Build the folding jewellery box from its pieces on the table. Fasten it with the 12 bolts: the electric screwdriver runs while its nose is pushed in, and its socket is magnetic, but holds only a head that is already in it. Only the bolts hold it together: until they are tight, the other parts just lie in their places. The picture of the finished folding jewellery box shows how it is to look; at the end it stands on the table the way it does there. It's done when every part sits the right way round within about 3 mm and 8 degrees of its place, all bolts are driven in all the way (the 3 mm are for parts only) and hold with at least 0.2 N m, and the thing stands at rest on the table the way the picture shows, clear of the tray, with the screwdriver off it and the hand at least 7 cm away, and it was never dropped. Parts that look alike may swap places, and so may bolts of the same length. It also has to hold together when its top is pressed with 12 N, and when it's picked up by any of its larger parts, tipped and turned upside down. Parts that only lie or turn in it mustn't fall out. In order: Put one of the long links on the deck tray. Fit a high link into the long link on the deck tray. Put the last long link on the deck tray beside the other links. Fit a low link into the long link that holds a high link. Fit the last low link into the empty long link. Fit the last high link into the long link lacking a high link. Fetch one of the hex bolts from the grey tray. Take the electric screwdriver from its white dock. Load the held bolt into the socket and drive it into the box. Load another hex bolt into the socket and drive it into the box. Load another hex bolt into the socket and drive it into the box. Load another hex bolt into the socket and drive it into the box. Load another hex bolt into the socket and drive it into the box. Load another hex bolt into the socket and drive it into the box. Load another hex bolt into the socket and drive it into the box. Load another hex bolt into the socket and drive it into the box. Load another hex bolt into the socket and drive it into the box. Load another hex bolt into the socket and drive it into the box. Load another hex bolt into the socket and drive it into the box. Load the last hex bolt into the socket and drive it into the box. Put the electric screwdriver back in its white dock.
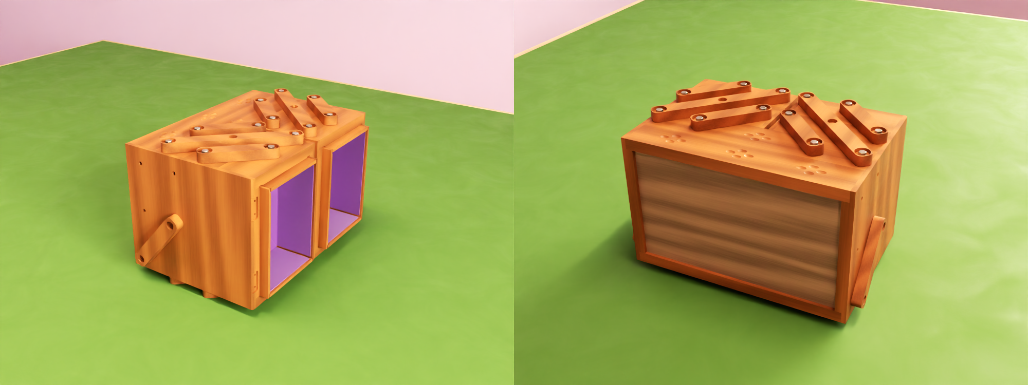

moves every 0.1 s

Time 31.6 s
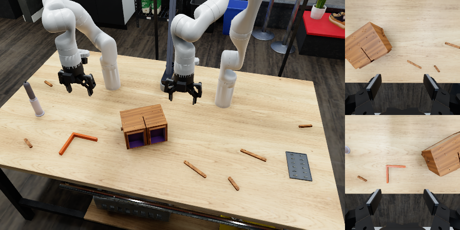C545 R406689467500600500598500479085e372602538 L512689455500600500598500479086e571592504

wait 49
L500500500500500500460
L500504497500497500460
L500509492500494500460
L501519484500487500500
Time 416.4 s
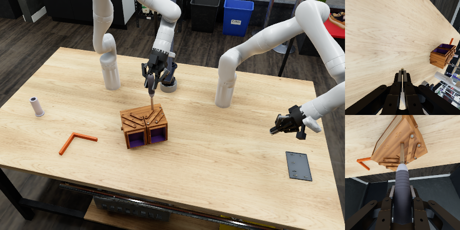C545 R478691482472576441590499457028e433593543 L606717441440579513421439505002e630614495

L459495511484523519500
R500508500 L456497511483522519500
L455498510482521519500e522516505
L455499509481519519500
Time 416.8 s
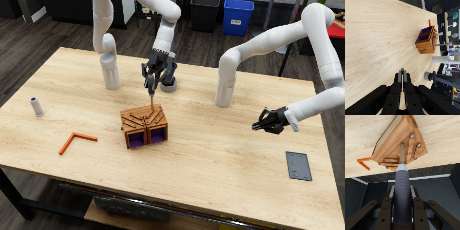C545 R478691482472576441590499457028e433593543 L587715445425564517448427545002e638619497

R500508501 L456500510480518519500
L456500510479516519500
R501508501 L456500510479515519500
L457499510479514518500
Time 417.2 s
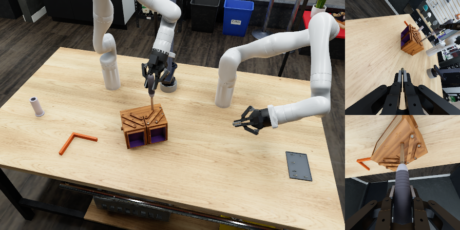C545 R478691482472575441590499457028e433593543 L568715450414547519483438576002e648629497

L458499510478512518500
L458500510478510519500
L458500510478509519500
L459499511477508518500
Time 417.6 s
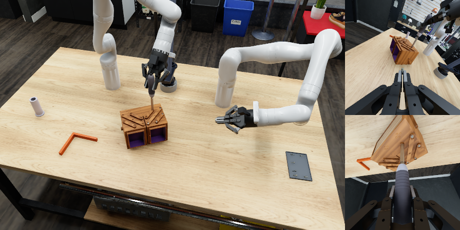C545 R478691482472575441590499457028e433593542 L549714454407529521510466594002e658645494

L459498511477507517500
L458499511479505517500
L458502510485503513500
L461504508491501508500
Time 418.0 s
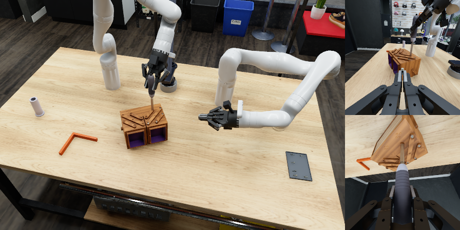C545 R478691482472575440590500457028e433593542 L532714459404515522521496598002e663666488

L471504506495500503500
L481503504
L491502501
hold
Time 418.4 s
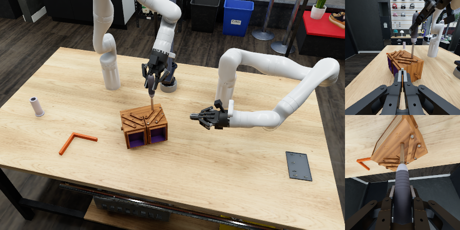C545 R478691482472575440590499457028e433593542 L524715460403514521521500598002e662671482

hold
hold
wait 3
R500501501
R500494501
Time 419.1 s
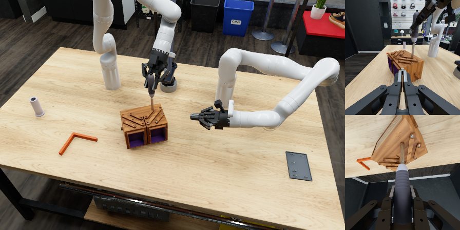C545 R478690482472575441590499457028e433593543 L525715460403514521521499598002e662671483

R504480499
R510464495
R523463488
R534476480
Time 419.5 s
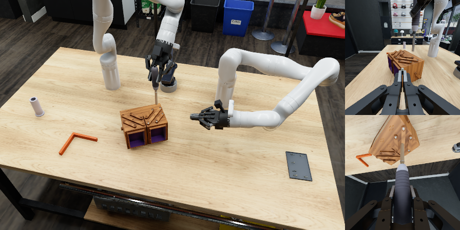C545 R485678479473576442590499457028e432593543 L525715460403514521521499598002e662671483

R543484476
R545485474
R541487476
R536488480
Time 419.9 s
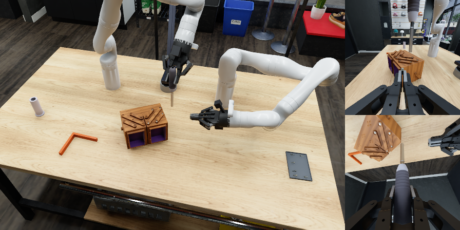C545 R503672469472576442590500456028e448601533 L525715460403514521521499598002e662671482

R533490482
R532492483
R529494483
R526494486
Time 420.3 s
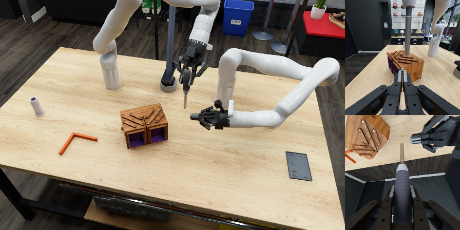C545 R517669462472576442590500456028e461610528 L525715460403514521521499598002e662671483

R519497488
R514500491
R509501495
hold
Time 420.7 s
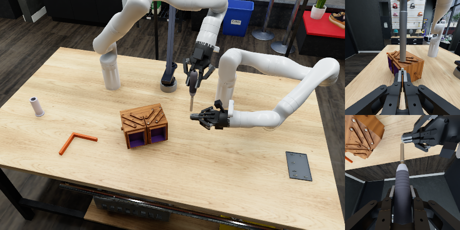C545 R522669459472576441590500456028e469616526 L525715460403514521521499598002e662671483

hold
hold
hold
hold
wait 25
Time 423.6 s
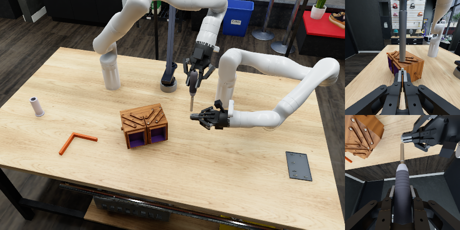C545 R522669459472576441590499457028e468616526 L525715460403514521521499598002e662671483

R500501500
R500504501
R500507501
R500507500
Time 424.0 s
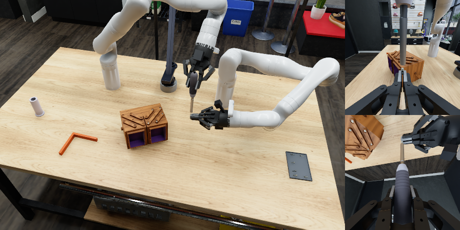C545 R522671459472576441590499457028e468616526 L525715460403514521521499598002e662671483

R500506500
R500505500e498501496
R500504500
R500503500
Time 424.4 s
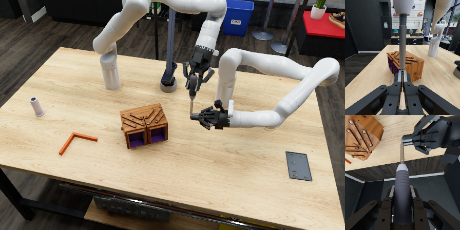C545 R522673459472576441590499457028e468616525 L525715460403514521521499598002e662671483

R499502500
R498501499
R499500499
R502500500
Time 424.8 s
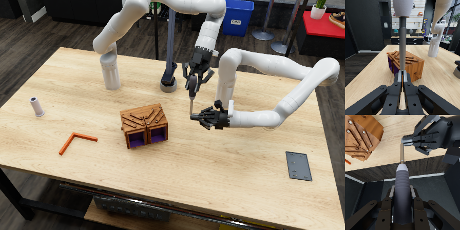C545 R522674459472576441590499457028e467616525 L525715460403514521521499598002e662671483

hold
R499501502
hold
R499501498500500500500
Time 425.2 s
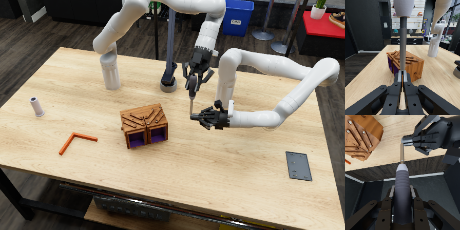C545 R522674459473576441590499457028e467615525 L525715460403514521521499598002e662671482

R502501498
R502501501
R501501503
R499502500
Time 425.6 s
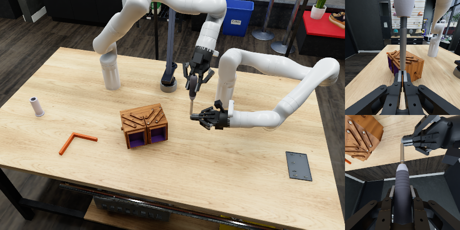C545 R522674459472575440590499457028e468616525 L525715460403515521521499598002e662671483

R499502497
R501502498
R502502500
R501502502
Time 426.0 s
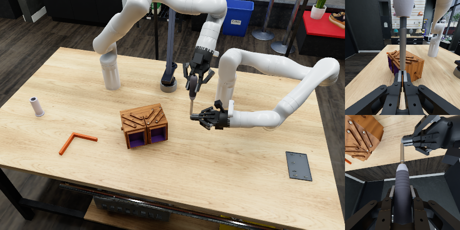C545 R522674459472576441590500456028e468616525 L525715460403515521521499598002e662671483

R499503501
R500505500
R502508498
R503511499
